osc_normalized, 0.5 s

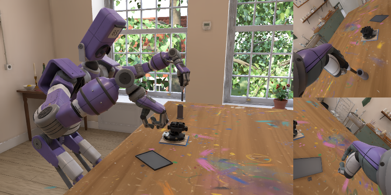R 561 -288 943, 1 1 -100, 96 26 1, 0, tips 18 36 107, 18 58 108, 6 43 74, -10 40 66. L 516 442 994, 5 1 -100, -76 65 -3, 20, tips 15 -30 124, 24 -67 125, 6 -63 125, -10 -43 56. Base. Camera 816 -1068 1256, -34 91 -22, 94 34 -1

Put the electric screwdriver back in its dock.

[0.000, 0.000, 0.000, 0.000, 0.000, 0.000, 1.00, 0.000, 0.000, 0.000, 0.000, 0.000, 0.000, 0.000, 0.000, 0.000, 0.000, 0.000, 0.000, 0.000, 0.000, 0.000, 0.000, 0.000, 0.000, 0.90, 0.002, 0.013, 0.006, 0.000, 0.000, 0.000, 0.000, 0.000, 0.000, 0.000, 0.000, 0.000, 0.000, 0.000, 0.000]
